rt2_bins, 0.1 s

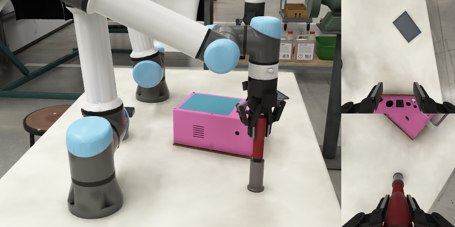R 492 -290 185, 0 -1 -100, 91 42 -1, 37. L 480 331 281, 0 0 -100, 97 -25 0, 60. Camera 427 -1422 690, -14 91 -38, 99 15 -2

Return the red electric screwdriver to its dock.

0 128 128 128 128 128 128 74 128 128 128 128 128 128 76
